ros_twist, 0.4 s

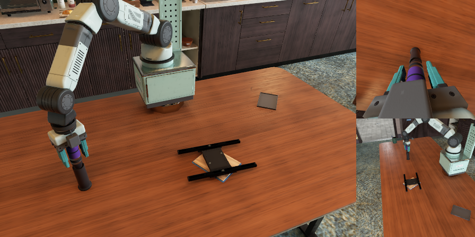R 419 -441 905, 0 -1 -100, 42 -91 1, 56. Camera 1099 -329 1505, -76 28 -59, 35 94 -1

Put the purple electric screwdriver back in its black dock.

twist: {linear: {x: 0.000, y: 0.000, z: 0.038}, angular: {x: 0.00, y: 0.00, z: 0.00}}
gripper: {position: 0.056}
